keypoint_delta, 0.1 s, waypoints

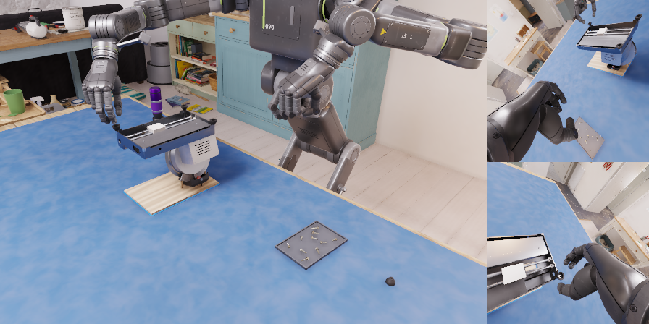R -329 387 940, 7 100 -1, -9 -1 -100, 38, tips 15 20 125, 24 74 125, 6 73 125, -10 40 66, -21 39 60. L 114 339 797, 5 100 5, 96 -6 26, 19, tips 17 -23 106, 17 -71 107, 6 -44 74, -10 -40 66, -21 -39 60. Base. Camera 621, 0 49 87, 100 0 0

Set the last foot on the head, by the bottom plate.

R500500500500501505499501496t500500500i500501500m500500500r500500500l500501500 L527548438515494520510501508t500500500m500500500r500500500l500500500 B500500500
